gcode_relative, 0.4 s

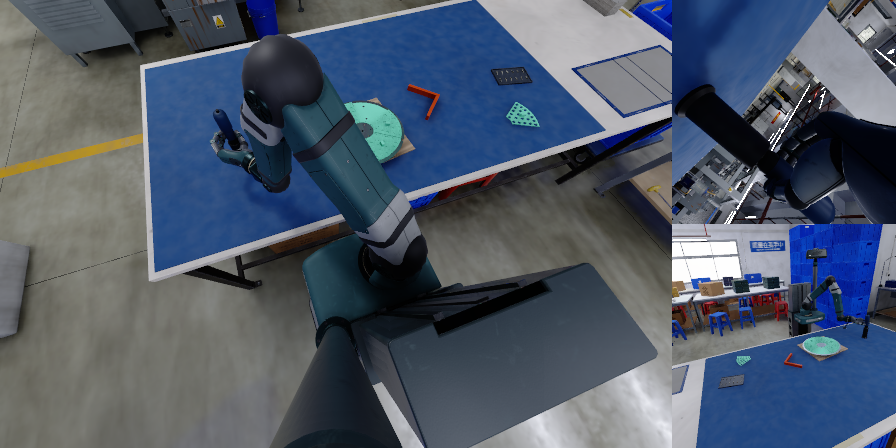R 580 300 128, 100 -7 -1, 7 100 0, 24, tips 15 28 124, 21 67 125, 4 67 125. Base. Camera -6 155 676, 34 -12 -93, -33 -95 0

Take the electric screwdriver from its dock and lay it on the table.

G91 G1 X-2.9 Y-0.2 Z55.1 A0.0 B0.0 C0.0 S8.9
M100 (thumb) -0.2 -1.3 1.1
M100 (index) 0.3 0.9 0.9
